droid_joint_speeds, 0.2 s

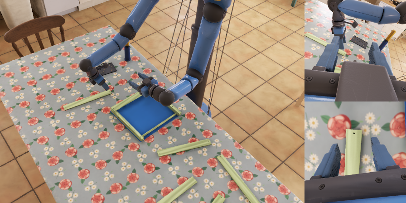R joints -7 40 41 5 -105 0, 556 -141 81, -40 2 -92, -10 99 7, 58. L joints 21 13 100 87 -104 -58, 507 146 331, 14 -98 -13, -97 -16 18, 58. Torso joints 717. Base. Camera 1136 1106 1414, -41 -53 -74, -81 59 2

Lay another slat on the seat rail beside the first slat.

[0.08, 0.13, -0.28, 0.01, 0.07, 0.63, 0.38, 0.00, 0.00, 0.00, 0.00, 0.00, 0.00, 0.38, 0.000, 0.000, 0.000, 0.00]
